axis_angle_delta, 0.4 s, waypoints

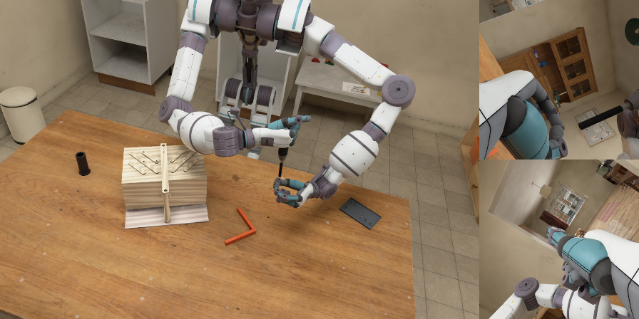R 551 324 461, -90 42 7, 42 91 3, 0, tips 84 117 98, 32 46 78, 7 44 70. L 639 292 224, 21 -94 26, -97 -23 -3, 0, tips 24 -50 133, 28 -65 135, 9 -55 82. Base. Camera 1587 381 1150, -74 -17 -65, -29 95 8

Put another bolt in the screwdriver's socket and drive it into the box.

right position: -0.1 2.0 -0.5; rotation: 0.00 -0.45 0.89 1.1; thumb: 0.0 0.0 0.1; index: 0.0 0.4 -0.5; middle: 0.0 0.5 -0.2
left position: -1.4 2.2 0.3; rotation: -0.79 -0.23 0.57 3.8; gripper: 0.0; thumb: 0.0 -0.3 -0.1; index: 0.0 0.2 -0.1; middle: 0.0 0.0 0.0
base: 0.0 0.0 0.0
